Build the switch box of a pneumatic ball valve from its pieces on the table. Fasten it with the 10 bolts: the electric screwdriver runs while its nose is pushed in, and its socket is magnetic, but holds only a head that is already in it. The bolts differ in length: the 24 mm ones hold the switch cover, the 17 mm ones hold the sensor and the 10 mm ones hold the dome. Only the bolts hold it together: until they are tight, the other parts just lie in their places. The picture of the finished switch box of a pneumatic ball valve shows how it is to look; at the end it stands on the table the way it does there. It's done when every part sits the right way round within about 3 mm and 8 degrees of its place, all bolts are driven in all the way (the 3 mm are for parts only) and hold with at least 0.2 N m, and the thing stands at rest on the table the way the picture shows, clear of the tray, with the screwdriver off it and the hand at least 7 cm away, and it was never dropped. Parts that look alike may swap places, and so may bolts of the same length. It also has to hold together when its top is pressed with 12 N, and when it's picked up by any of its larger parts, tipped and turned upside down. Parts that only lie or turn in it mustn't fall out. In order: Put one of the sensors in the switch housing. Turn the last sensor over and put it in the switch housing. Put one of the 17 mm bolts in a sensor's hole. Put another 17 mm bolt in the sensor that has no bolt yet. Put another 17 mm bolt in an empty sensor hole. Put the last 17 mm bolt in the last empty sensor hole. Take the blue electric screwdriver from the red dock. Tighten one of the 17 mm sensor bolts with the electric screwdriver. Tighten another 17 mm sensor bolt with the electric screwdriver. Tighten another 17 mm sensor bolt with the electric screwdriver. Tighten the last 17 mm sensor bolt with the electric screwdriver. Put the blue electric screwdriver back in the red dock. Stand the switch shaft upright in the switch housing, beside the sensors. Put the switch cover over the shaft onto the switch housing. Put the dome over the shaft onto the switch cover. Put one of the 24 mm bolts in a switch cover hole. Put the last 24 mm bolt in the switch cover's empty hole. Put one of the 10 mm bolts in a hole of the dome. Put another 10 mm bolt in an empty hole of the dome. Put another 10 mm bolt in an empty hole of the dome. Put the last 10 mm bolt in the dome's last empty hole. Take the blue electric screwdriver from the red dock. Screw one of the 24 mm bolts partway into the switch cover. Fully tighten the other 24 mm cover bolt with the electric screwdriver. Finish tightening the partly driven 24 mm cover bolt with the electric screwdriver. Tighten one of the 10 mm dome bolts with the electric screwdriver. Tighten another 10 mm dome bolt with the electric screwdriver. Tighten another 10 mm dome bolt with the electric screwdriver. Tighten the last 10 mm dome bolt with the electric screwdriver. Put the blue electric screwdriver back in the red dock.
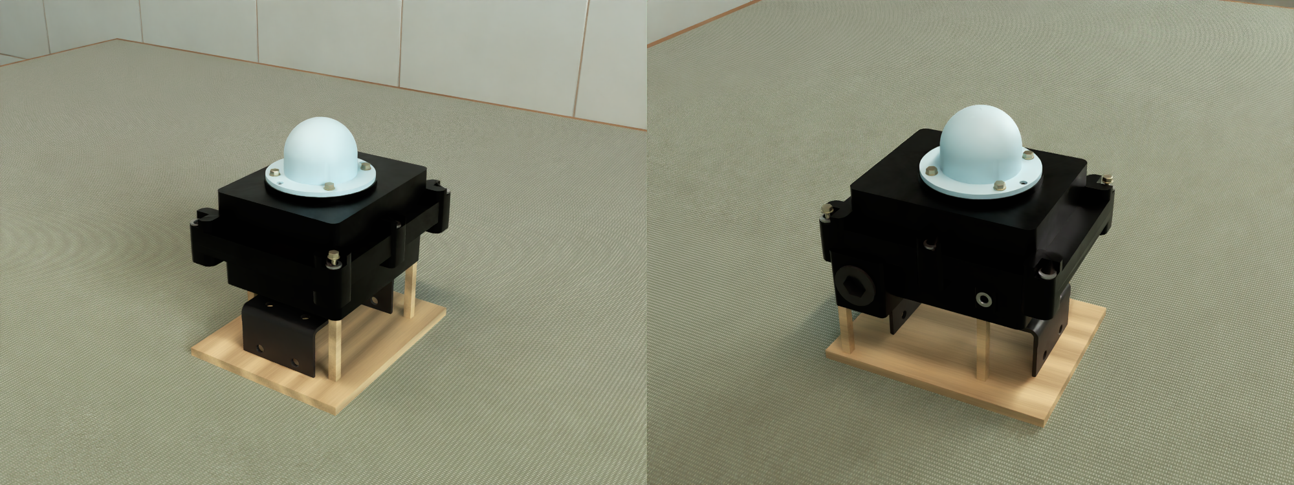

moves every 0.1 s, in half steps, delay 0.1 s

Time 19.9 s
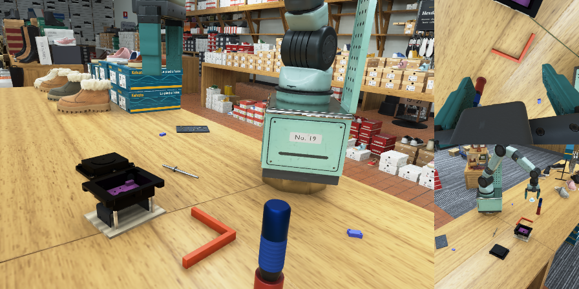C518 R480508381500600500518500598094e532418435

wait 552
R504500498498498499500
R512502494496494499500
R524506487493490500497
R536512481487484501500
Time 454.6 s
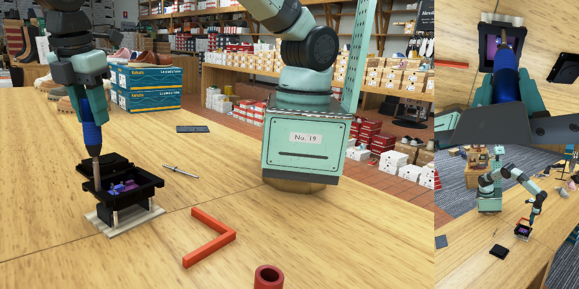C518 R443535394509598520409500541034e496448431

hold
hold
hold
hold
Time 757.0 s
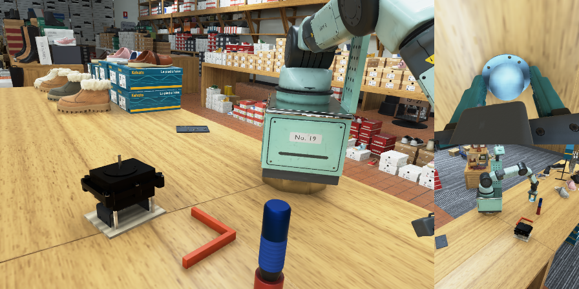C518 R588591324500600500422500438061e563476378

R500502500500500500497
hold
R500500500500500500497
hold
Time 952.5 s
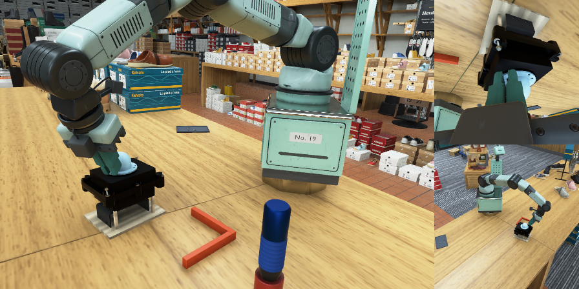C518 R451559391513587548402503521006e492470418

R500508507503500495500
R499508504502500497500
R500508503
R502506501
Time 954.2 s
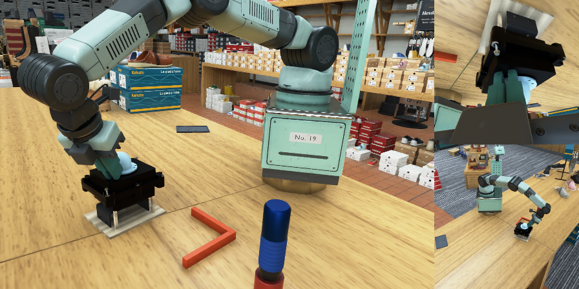C518 R451562393516585550402506521006e491475417

hold
hold
hold
hold
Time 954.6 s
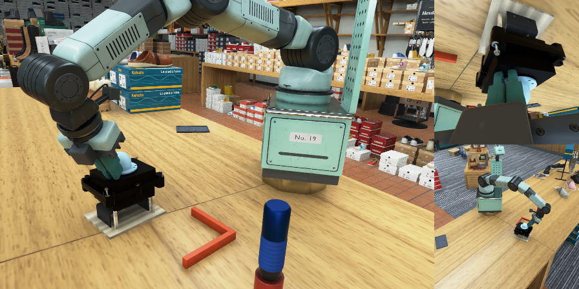C518 R451562393516585550402506521006e491475417

hold
Re513500482
Re513500482
Re513500482
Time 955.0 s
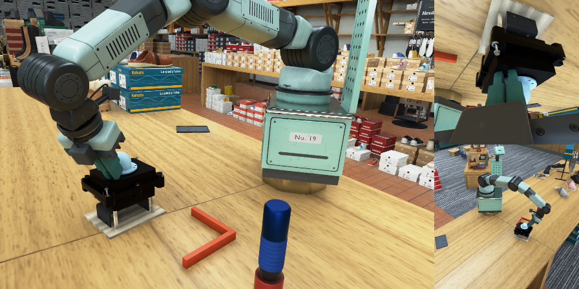C518 R451562393516585550402506521006e491475417

Re513500482
Re513500482
Re513500482
Re513500482
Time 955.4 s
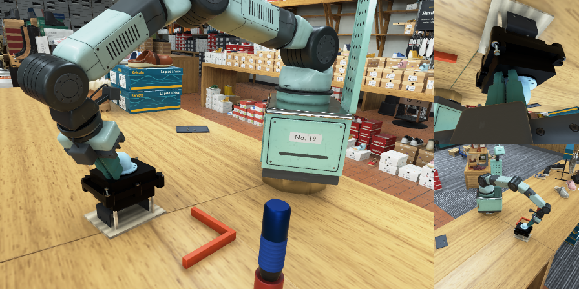C518 R451562393516585550402506521006e491475417

Re513500482
Re513500482
Re513500482
Re513500482
Re513500482
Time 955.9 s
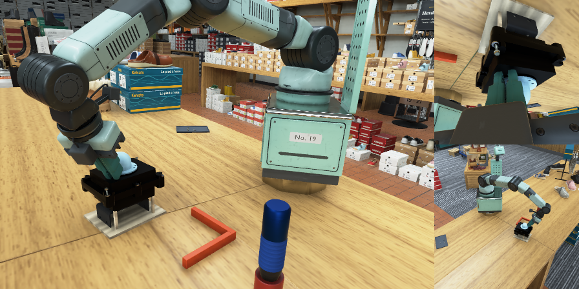C518 R451562393516585550402506521006e491475417

Re513500482
Re513500482
Re513500482
Re513500482
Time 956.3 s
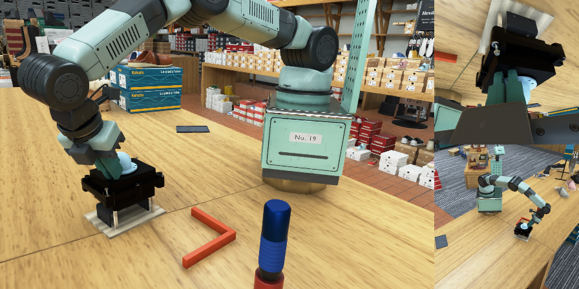C518 R451562393516585550402506521006e491475417

Re513500482
Re513500482
Re513500482
Re513500482
Re513500482
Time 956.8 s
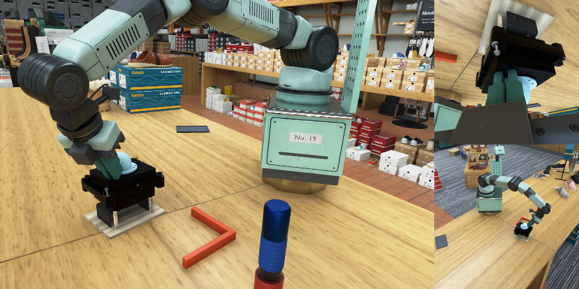C518 R451562393516585550402506521006e491475417

Re513500482
Re513500482
Re513500482
Re513500482
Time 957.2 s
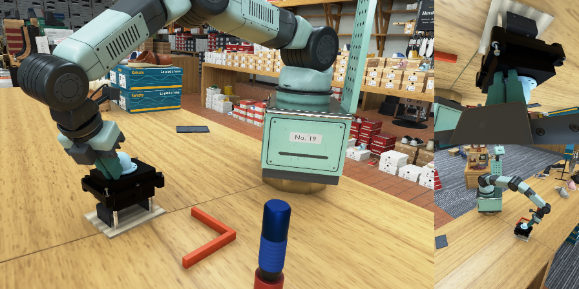C518 R451562393516585550402506521006e491475417

Re513500482
Re513500482
Re513500482
Re513500482
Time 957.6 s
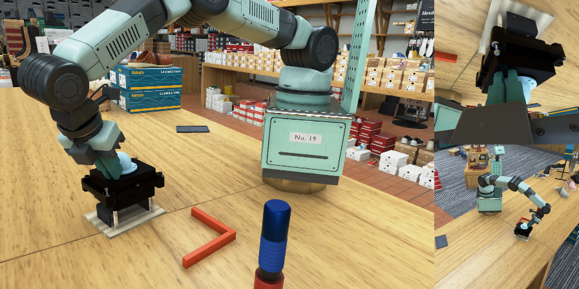C518 R451562393516585550402506521006e491475417

Re513500482
Re513500482
Re513500482
Re513500482
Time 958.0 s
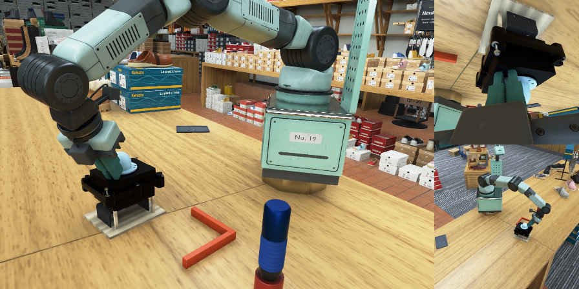C518 R451562393516585550402506521006e491475417

Re513500482
Re513500482
Re513500482
Re513500482
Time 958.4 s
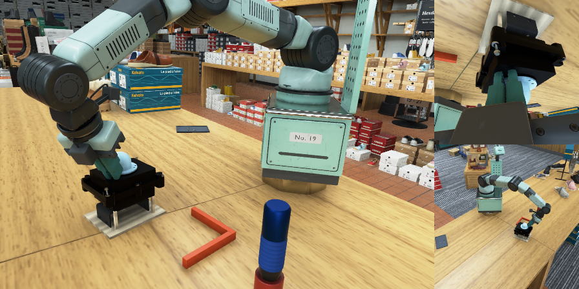C518 R451562393516585550402506521006e491475417

Re513500482
Re513500482
Re513500482
Re513500482
Re513500482
Re513500482
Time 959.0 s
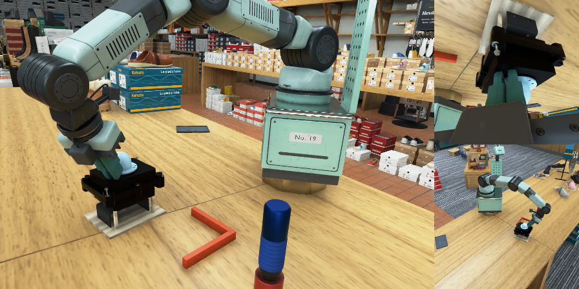C518 R451562393516585550402506521006e491475417

Re513500482
Re513500482
Re513500482
Re513500482
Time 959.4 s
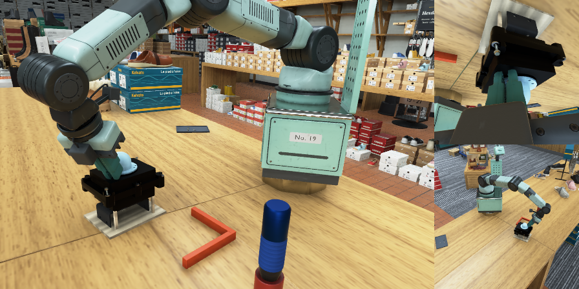C518 R451562393516585550402506521006e491475417

Re513500482
Re513500482
Re513500482
Re513500482
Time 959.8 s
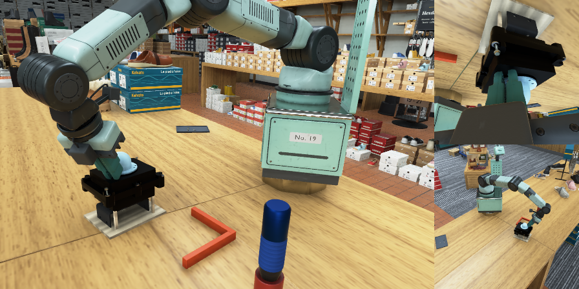C518 R451562393516585550402506521006e491475417

Re513500482
Re513500482
Re513500482
Re513500482
Re513500482
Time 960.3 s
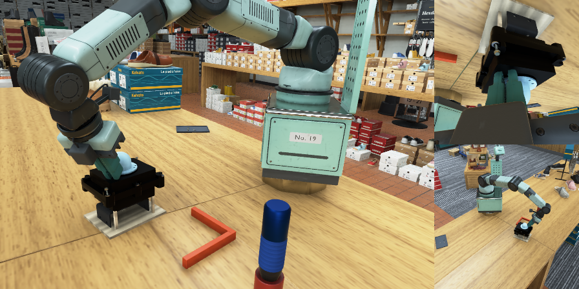C518 R451562393516585550402506521006e491475417

Re513500482
Re513500482
Re513500482
Re513500482
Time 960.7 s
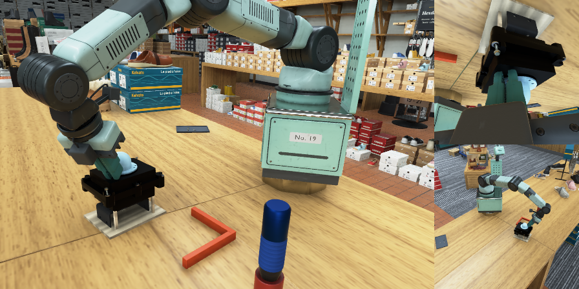C518 R451562393516585550402506521006e491475417

Re513500482
Re513500482
Re513500482
Re513500482
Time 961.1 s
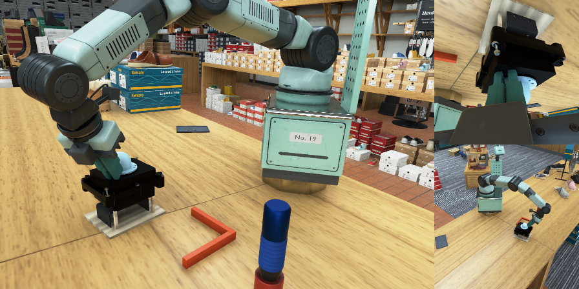C518 R451562393516585550402506521006e491475417

Re513500482
Re513500482
Re513500482
Re513500482
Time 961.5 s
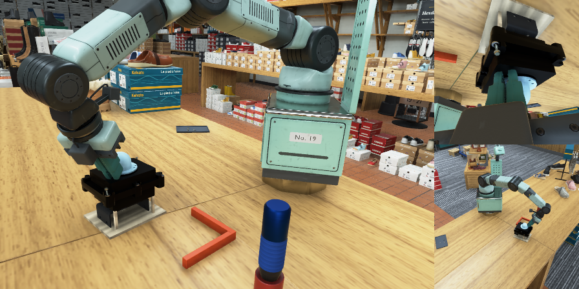C518 R451562393516585550402506521006e491475417

Re513500482
Re513500482
Re513500482
Re513500482
Re513500482
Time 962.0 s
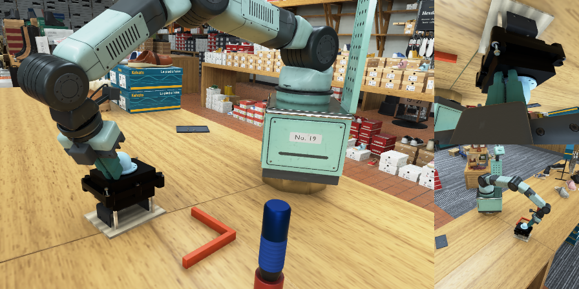C518 R451562393516585550402506521006e491475417

Re513500482
Re513500482
Re513500482
Re513500482
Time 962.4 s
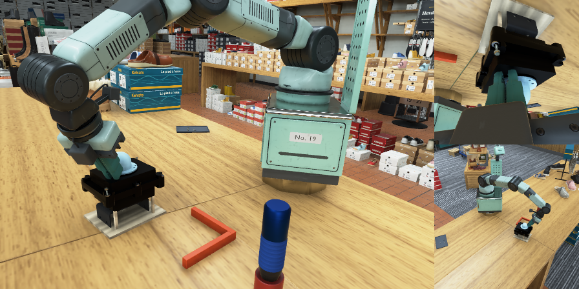C518 R451562393516585550402506521006e491475417

Re513500482
Re513500482
Re513500482
Re513500482
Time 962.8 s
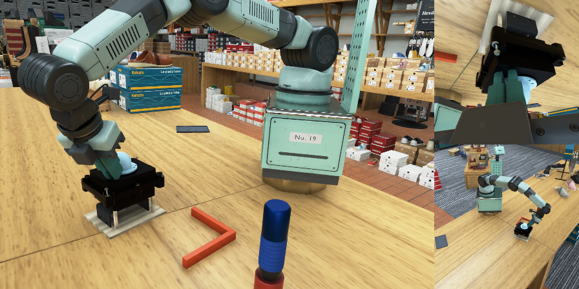C518 R451562393516585550402506521006e491475417

Re513500482
Re513500482
Re513500482
Re513500482
Re513500482
Re513500482
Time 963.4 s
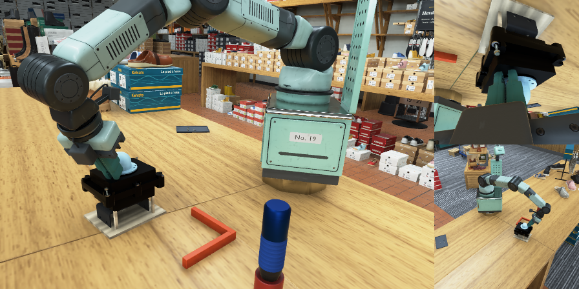C518 R451562393516585550402506521006e491475417

Re513500482
Re513500482
Re513500482
Re513500482
Re513500482
Re513500482
Re513500482
Re513500482
Re513500482
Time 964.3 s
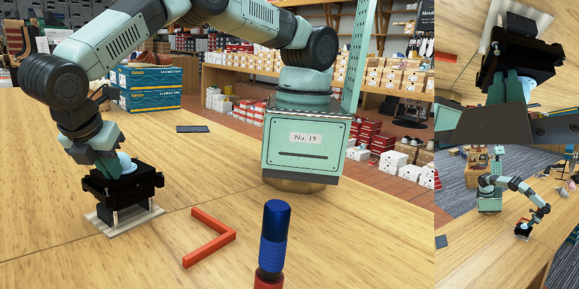C518 R451562393516585550402506521006e491475417

R500500500503500500505e513500482
hold
R500502500500500500500
hold
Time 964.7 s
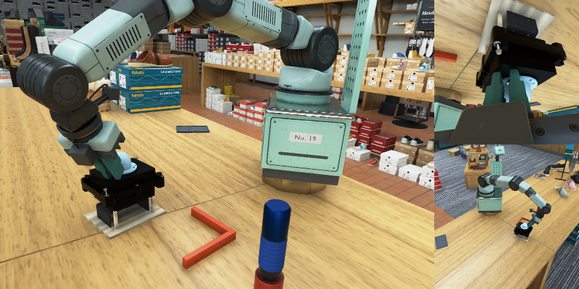C518 R451562392516584551402506521011e492475415

R500500500
R498498499
R500492497
R500484493
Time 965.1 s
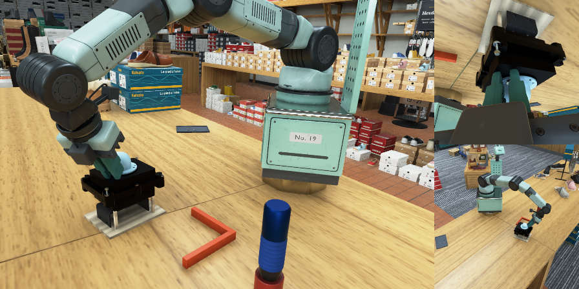C518 R451561392516585551402506521011e492474415

R497474493
R492464497
R487456508497498500500
R477450523494496501500
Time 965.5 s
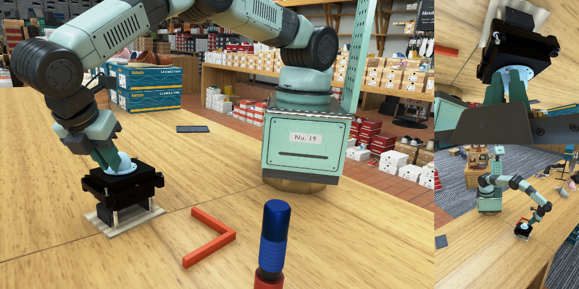C518 R450555392516585551402506521011e493473415

R467448543492494501500
R456450562490492503500
R450454577489490502500
R452464581489490502500
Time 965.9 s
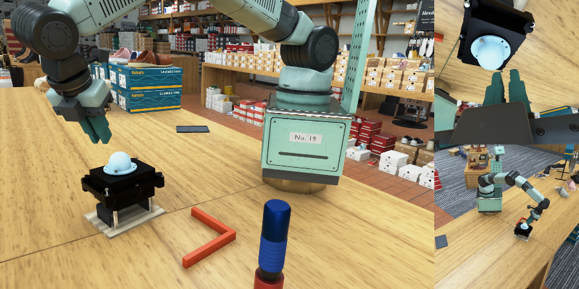C518 R444546400513588547401506516011e492462423

R453468587486490502500
R456474589486490502500
R458476593486492502500
R463480594487492501500
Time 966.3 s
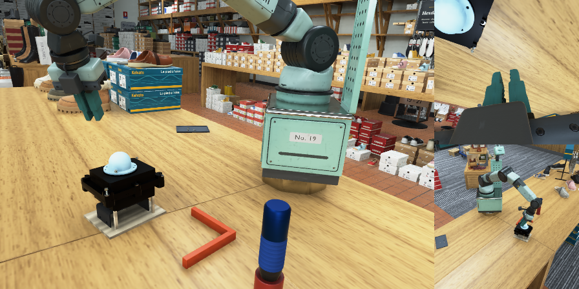C518 R433538420508592538400505508011e490452438

R463482597487494501500
R467486599486494502500
R473488601486494502500
R478490600487494501500
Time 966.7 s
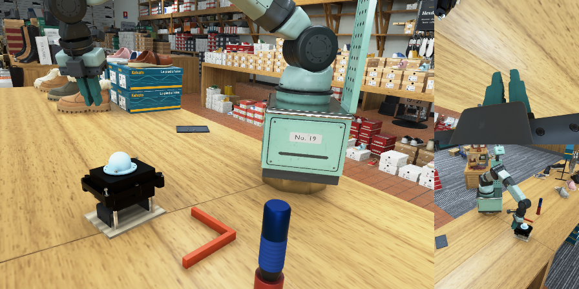C518 R425535441505596528400505502011e490446453

R481494602487496501500
R484498602487498501500
R487500604486498502500
R494504601487498501500
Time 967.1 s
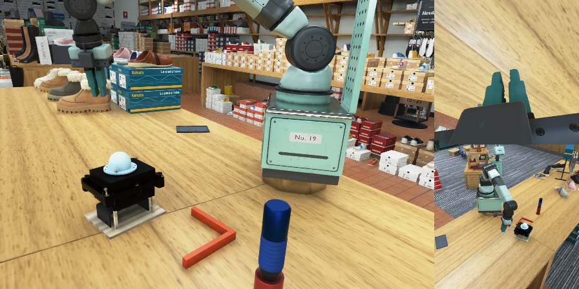C518 R421534463504598519400505499011e490442468

R499506605487498501500
R504510606486500500500
R506512605484502501500
R509514602486502502500
